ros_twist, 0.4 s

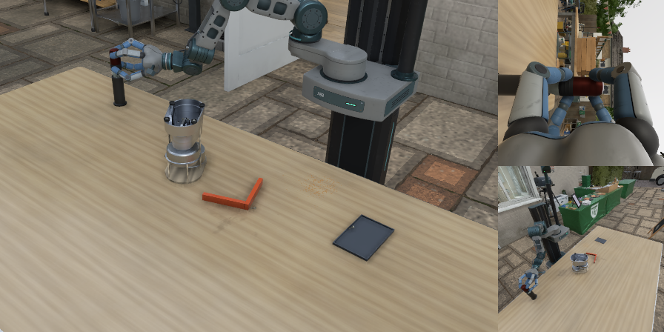R 456 -661 167, 57 -82 -1, -57 -40 72, 50, tips 0 -34 156, 33 0 156, 0 35 156, -33 0 156. Base. Camera 1612 740 888, -68 -49 -54, -60 80 3

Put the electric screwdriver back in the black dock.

twist: {linear: {x: 0.000, y: 0.000, z: -0.003}, angular: {x: 0.00, y: 0.00, z: 0.00}}
gripper: {position: 0.058}
thumb: {thumb_x: 0.000, thumb_y: -0.075, thumb_z: 0.028}
index: {index_x: 0.098, index_y: 0.027, index_z: 0.045}
middle: {middle_x: 0.008, middle_y: 0.090, middle_z: 0.038}
ring: {ring_x: -0.110, ring_y: 0.025, ring_z: 0.060}
cmd_vel: {linear: {x: 0.000, y: 0.000}, angular: {z: 0.000}}
